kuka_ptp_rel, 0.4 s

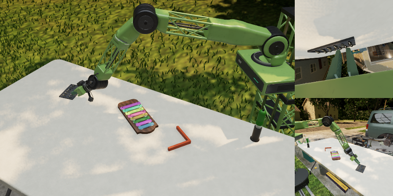R joints 8 75 75 -132 31 -27, 1160 -245 29, 67 -48 -57, 58 81 0, 14. Torso joints 791. Base. Camera 979 1360 1123, -14 -80 -59, -99 17 1

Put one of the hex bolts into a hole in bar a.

PTP_REL {A1 1.38, A2 0.58, A3 -0.65, A4 -10.69, A5 -2.43, A6 5.06}
